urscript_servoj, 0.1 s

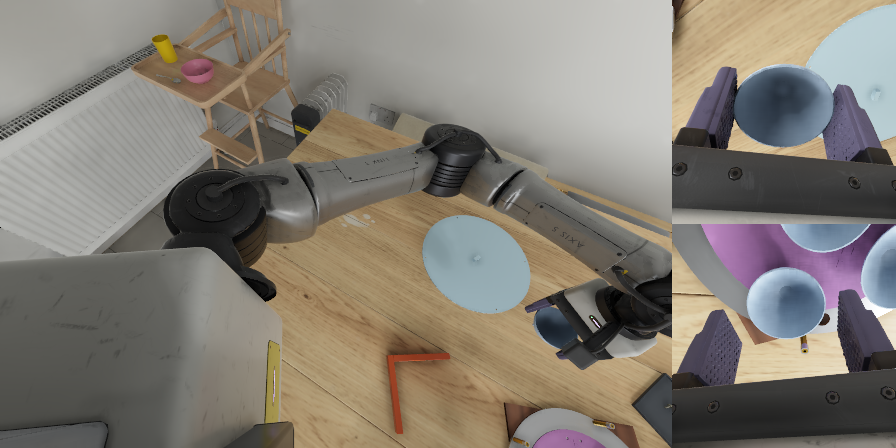R joints 71 48 -80 105 78 -78 -12, 518 -214 86, 7 16 -98, 92 -39 0, 76. L joints 78 26 -75 89 -91 102 78, 538 100 168, -17 -3 -98, -26 97 1, 66. Torso joints 501. Base. Camera 165 66 634, 4 49 -87, 100 -8 0
servoj([1.2306, 0.8432, -1.4040, 1.8308, 1.3660, -1.3690, -0.2065]) # right
rq_move(49) # right
servoj([1.3613, 0.4553, -1.3174, 1.5536, -1.5945, 1.7730, 1.3539]) # left
rq_move(76) # left
set_torso([0.501])
set_base([0.000, 0.000, 0.0000])

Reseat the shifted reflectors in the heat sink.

servoj([1.2207, 0.8412, -1.4072, 1.8260, 1.3573, -1.3600, -0.2086]) # right
rq_move(106) # left
